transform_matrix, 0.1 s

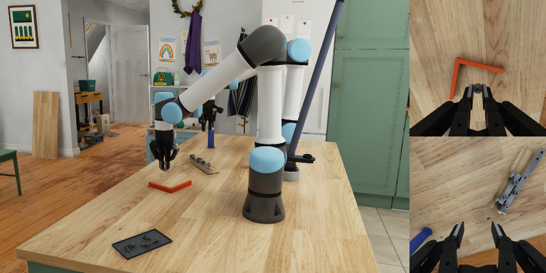R 444 -175 184, 1 1 -100, 35 94 1, 50. L 493 289 106, 0 1 -100, 99 -11 0, 15. Camera -58 1540 522, 28 -94 -21, -96 -29 1
right matrix: -0.938 0.347 0.010 0.444 0.347 0.938 0.011 -0.175 -0.006 0.013 -1.000 0.184; gripper: 0.050
left matrix: 0.113 0.994 0.003 0.493 0.994 -0.113 0.012 0.289 0.012 0.001 -1.000 0.106; gripper: 0.015

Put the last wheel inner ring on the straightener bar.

right matrix: -0.938 0.348 0.007 0.453 0.348 0.938 0.002 -0.223 -0.006 0.004 -1.000 0.209
left matrix: 0.173 0.985 0.002 0.478 0.985 -0.173 0.003 0.236 0.004 0.002 -1.000 0.106; gripper: 0.000
